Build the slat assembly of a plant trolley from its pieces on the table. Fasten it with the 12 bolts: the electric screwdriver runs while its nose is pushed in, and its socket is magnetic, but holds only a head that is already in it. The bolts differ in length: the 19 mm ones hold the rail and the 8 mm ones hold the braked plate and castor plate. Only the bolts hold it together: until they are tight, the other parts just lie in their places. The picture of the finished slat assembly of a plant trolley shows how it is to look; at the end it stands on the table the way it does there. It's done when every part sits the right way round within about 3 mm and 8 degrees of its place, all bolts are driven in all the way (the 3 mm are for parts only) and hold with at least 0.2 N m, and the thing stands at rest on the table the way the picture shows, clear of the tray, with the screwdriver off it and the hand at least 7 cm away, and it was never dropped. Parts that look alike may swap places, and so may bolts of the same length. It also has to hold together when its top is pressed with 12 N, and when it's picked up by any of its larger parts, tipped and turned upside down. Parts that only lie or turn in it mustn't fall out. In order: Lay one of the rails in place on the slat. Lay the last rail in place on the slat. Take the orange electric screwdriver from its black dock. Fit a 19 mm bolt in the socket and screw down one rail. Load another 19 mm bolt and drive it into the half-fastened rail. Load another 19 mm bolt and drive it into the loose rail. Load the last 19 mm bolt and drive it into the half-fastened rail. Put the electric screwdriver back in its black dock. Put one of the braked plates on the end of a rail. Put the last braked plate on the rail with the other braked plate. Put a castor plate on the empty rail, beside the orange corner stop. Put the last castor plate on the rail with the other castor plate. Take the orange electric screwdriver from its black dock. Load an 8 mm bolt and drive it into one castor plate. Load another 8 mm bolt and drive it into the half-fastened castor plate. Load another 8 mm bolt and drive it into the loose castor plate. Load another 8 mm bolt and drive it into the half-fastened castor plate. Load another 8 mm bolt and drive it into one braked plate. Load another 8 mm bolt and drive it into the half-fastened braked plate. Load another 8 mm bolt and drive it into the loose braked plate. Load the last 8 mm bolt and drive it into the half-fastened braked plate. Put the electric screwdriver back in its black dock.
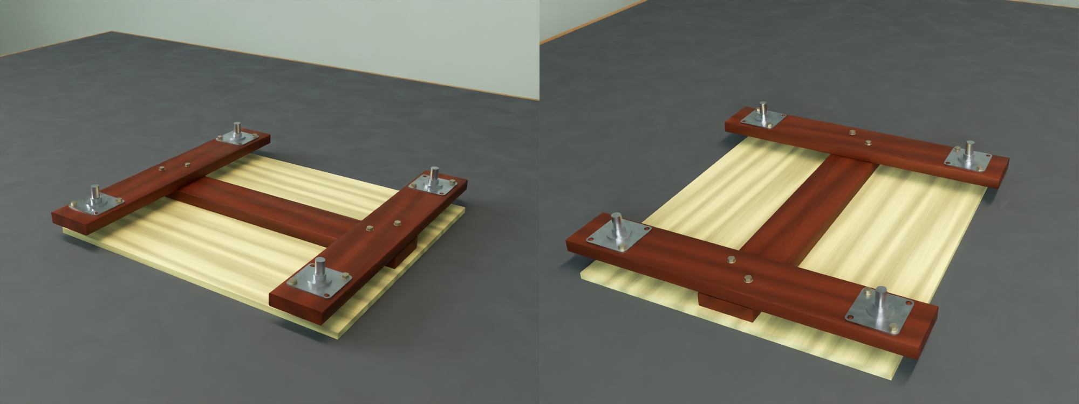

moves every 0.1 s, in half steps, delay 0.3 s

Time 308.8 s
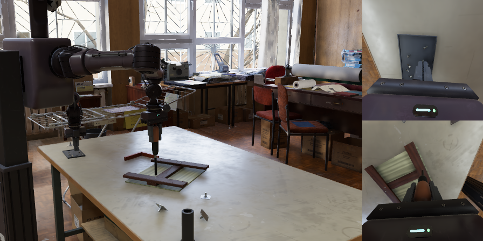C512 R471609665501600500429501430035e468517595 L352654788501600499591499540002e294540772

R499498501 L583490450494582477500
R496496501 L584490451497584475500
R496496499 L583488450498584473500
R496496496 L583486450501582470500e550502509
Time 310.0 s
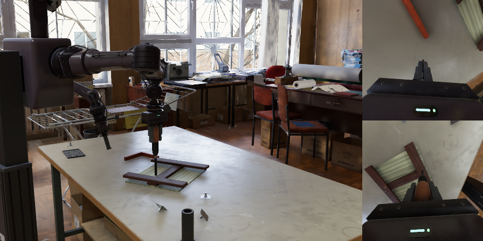C512 R471609665501600500429501430035e468517594 L405645758531590469509465407002e319543776

R499498496 L570480457515556462500
R500498497 L556478463511544469500
R501498499 L539480471507528479500
R499496501 L522482480504514487500e523492497
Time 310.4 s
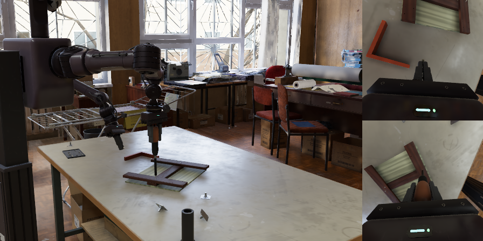C512 R470609665501600500429501430035e468517594 L424641747540582460448484416002e331544775

R496494504 L510484487
R493496504 L501490493
R492498500
R494498497
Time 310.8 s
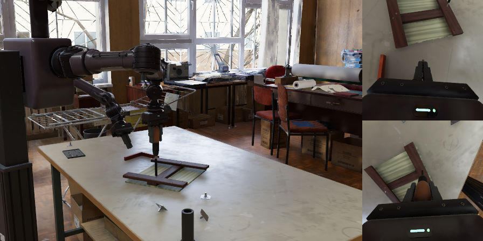C512 R471609664501600500429501430035e468517594 L434637740544578455428500430002e338543774

R497498497 L497498500
R499498499
hold
hold
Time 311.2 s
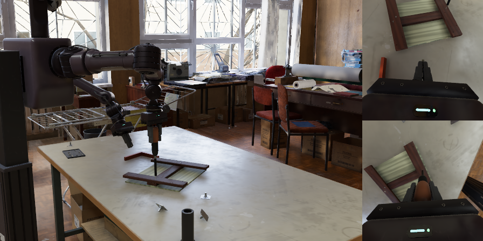C512 R470609665501600500429501430035e468517595 L435636739544578455428500430002e338543774

hold
L497498500
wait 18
R497500500
R497504500
R497506500
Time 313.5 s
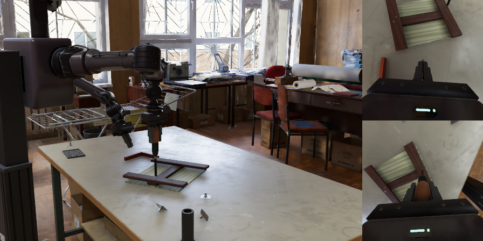C512 R471610665501600500429501430035e468517594 L435636739544578455428500430002e338543774

R499508499
R499510499
R497510500
R499510499
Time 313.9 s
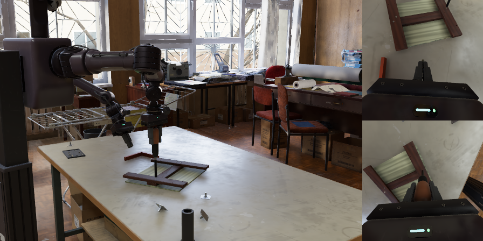C512 R471611665501600500429501430035e468518595 L435636739544578455428500430002e338543774

R499510499
hold
R499508499
hold
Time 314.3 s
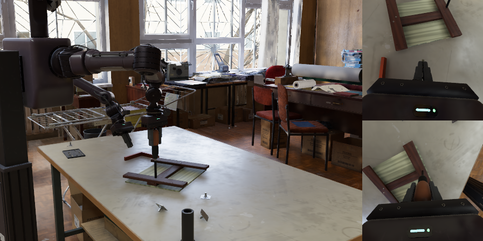C512 R470613665501600500429501430035e469518596 L434636739544578455428500430002e338542774

hold
hold
hold
hold
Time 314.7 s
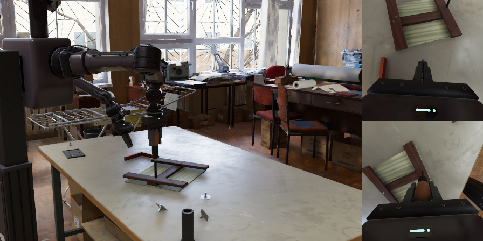C512 R471613665501600500429500430035e469518596 L434636739544578455428500430002e338543774

hold
R497508497
R500510497
hold
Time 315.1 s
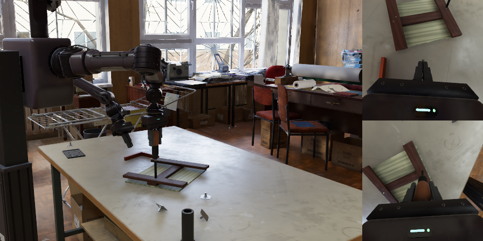C512 R471613665501600500429500430035e469518596 L434636739544578455428500430002e338543774

hold
hold
hold
hold
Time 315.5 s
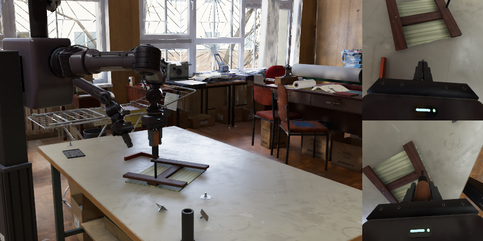C512 R471613665500600500429500430035e469518596 L434636739544578455428500430002e338543774

hold
R499510499
hold
hold
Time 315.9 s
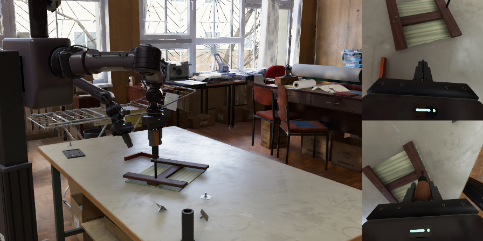C512 R471613665500600500429500430035e469518596 L434636739544578455428500430002e338543774

R500510497
hold
R499510499
hold
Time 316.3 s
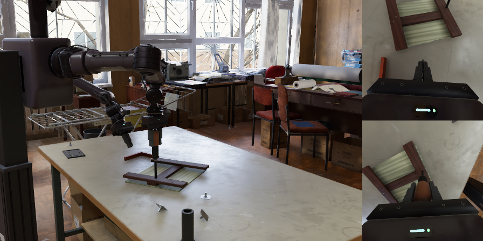C512 R471613665501600500429500430035e469518596 L434636739544578455428500430002e338543774

hold
hold
hold
hold
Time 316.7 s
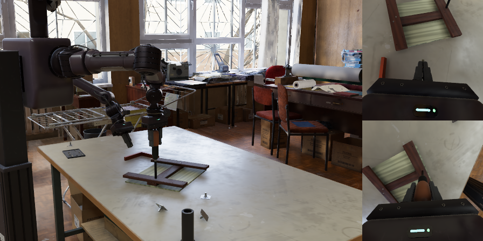C512 R471613665500600500429500430035e469518596 L434636739544578455428500430002e338543774

hold
R497510497
hold
hold
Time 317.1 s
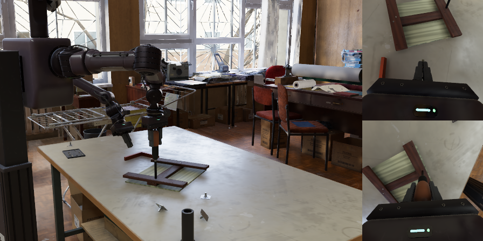C512 R471614665500600500429500430035e469518596 L434636739544578455428500430002e338543774

R499508499
hold
hold
hold
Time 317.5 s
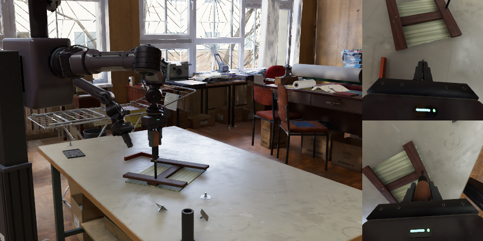C512 R471614665501600500429500430035e469518596 L434636739544578455428500430002e338543774

R497508497
hold
hold
R500508497
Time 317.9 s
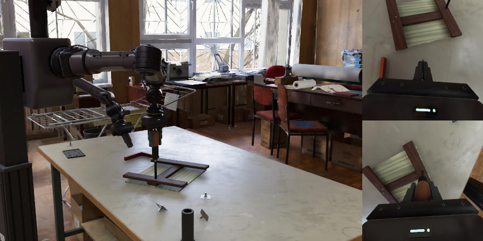C512 R471614665501600500429500430035e469518596 L434636739544578455428500430002e338543774

hold
hold
hold
R499508499
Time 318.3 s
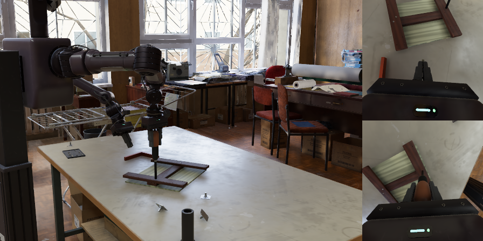C512 R471614665501600500429500430035e469518596 L434636739544578455428500430002e338543774

hold
hold
hold
hold
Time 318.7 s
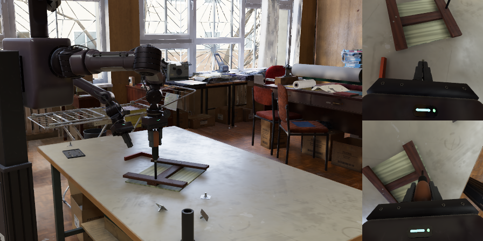C512 R471614665501600500429500430035e469518596 L434636739544578455428500430002e338543774

hold
R497508497
hold
R499508499
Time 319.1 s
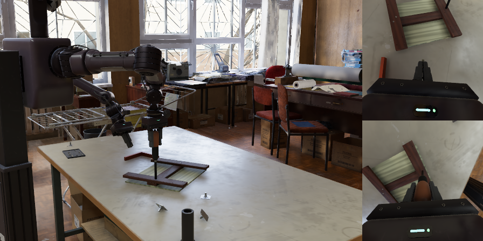C512 R471614665501600500429500430035e469519596 L434636739544578455428500430002e338543774

hold
R499508499
hold
hold
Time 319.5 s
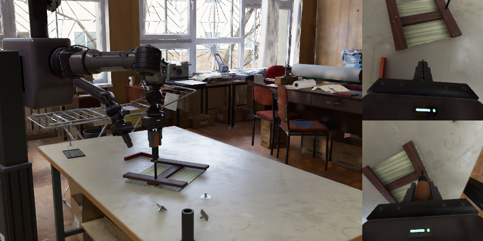C512 R471614665501600500429500430035e469519596 L434636739544578455428500430002e338543774

hold
hold
hold
hold
